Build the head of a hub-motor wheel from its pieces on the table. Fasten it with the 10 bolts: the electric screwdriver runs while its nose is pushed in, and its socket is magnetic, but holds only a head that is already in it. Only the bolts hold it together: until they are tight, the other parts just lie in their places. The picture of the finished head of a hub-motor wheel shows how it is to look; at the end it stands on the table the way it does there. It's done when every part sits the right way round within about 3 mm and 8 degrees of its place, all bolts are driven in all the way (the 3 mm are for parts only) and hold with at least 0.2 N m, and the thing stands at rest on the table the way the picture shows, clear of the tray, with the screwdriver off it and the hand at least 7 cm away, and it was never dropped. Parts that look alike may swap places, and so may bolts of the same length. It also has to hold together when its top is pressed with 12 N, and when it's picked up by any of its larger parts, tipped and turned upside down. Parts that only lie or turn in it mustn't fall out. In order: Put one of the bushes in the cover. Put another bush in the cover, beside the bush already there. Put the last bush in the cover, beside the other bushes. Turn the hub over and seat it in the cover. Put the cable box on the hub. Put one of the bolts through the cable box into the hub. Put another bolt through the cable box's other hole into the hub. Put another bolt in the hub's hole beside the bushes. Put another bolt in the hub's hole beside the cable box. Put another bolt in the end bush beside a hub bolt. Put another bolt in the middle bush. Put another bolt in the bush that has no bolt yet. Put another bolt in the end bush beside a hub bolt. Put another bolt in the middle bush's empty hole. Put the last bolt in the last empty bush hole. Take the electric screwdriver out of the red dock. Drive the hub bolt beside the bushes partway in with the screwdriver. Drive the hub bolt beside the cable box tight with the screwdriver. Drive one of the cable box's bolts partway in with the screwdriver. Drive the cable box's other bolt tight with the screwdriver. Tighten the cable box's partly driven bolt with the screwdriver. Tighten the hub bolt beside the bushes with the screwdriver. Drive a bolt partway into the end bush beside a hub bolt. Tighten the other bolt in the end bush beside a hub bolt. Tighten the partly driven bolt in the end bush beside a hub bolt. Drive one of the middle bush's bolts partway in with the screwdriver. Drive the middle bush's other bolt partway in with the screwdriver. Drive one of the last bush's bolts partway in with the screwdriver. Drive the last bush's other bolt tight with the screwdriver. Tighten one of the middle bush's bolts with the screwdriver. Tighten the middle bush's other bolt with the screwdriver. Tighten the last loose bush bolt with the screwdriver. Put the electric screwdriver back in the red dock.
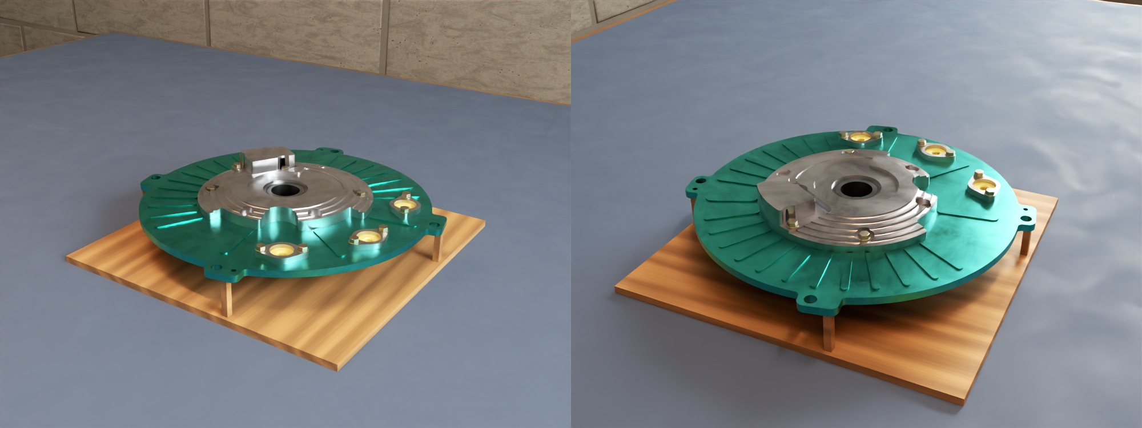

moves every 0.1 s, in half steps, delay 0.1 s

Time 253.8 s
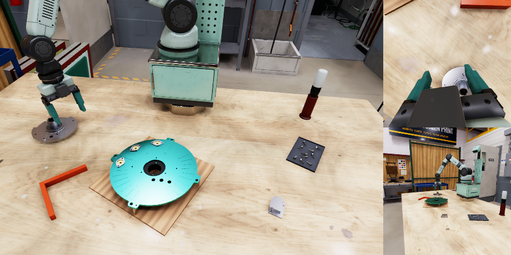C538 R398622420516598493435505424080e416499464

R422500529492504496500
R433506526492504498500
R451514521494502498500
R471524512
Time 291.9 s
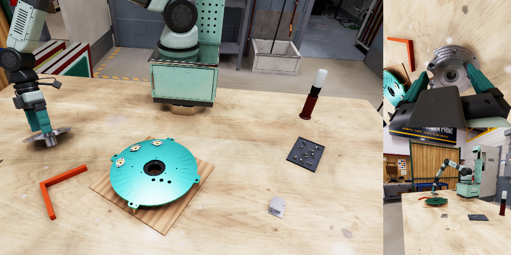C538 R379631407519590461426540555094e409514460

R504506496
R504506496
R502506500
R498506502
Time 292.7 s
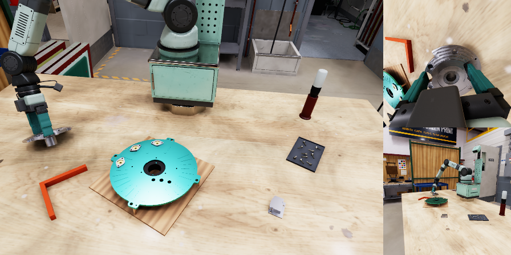C538 R379633406520590460427540555094e408516460

R500502496496496498500
R500502496496494500500
R500500498
R500500500500498500500
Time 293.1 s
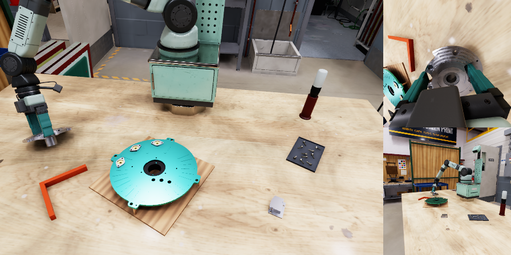C538 R379634406522588458426543551094e406518461

hold
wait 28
R500500500500500500484
hold
hold
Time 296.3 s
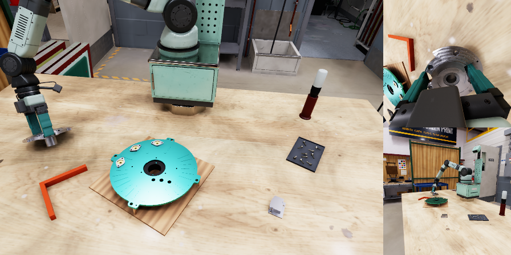C538 R379634406522588458425543550094e406518461

hold
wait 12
R498496502
R496486504
R498468506500498502500
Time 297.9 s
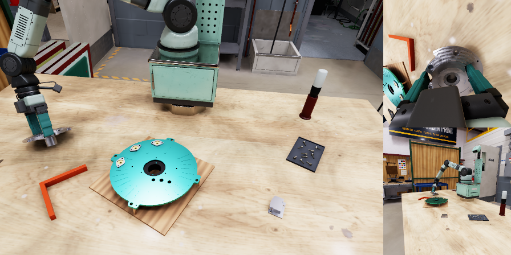C538 R379634406523588458425543550090e406518461

R506450506500494502500
R520444501502486502500
R542458492504476506500
R559478482504468508500
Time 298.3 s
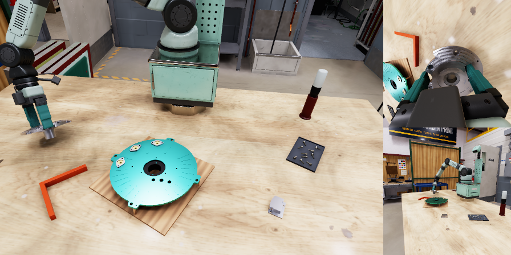C538 R381625407523589460422542546090e410510462

R565488478503466510500
R563490478503466510500
R561490480502466508500
R561490480503466510500
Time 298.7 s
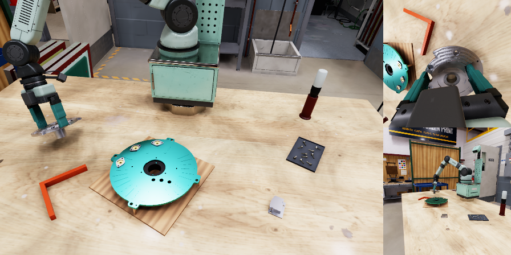C538 R394622403525591468410534527090e415504457

R559492480503468510500
R557492481503466510500
R555494485502466508500
R555494485502466508500
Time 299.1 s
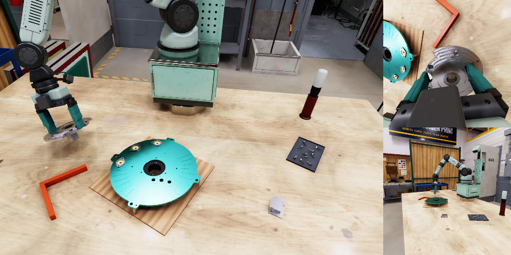C538 R407621398526594476404527503090e420499451

R551494487502468508500
R551494487501468510500
R551494487501466510500
R553494487500466508500
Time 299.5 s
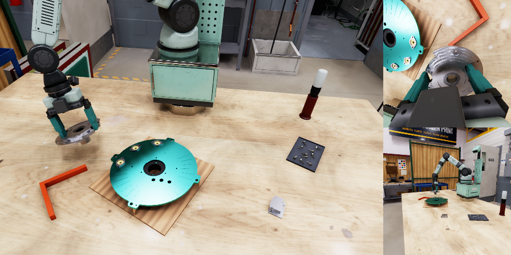C538 R419621395524595483405521479090e426496445

R549494489500468508500
R549494489500466508500
R545494489500466508500
R549494489499466510500
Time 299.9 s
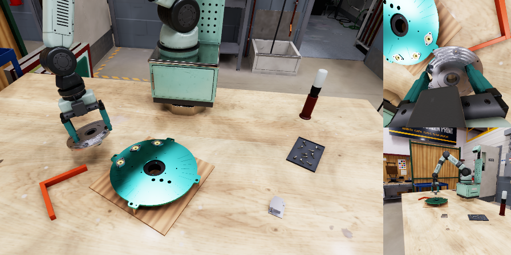C538 R430620393522597489412515455090e432494439

R549492489499466510500
R545492489500466508500
R543492487500466508500
R543492487498466508500
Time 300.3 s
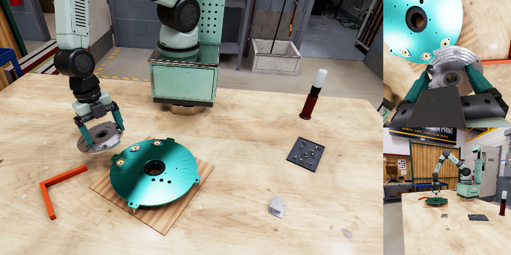C538 R440620390518598494426509433090e439491433

R545492487498466508500
R543492487498466508500
R543492487498466506500
R541492488498466506500
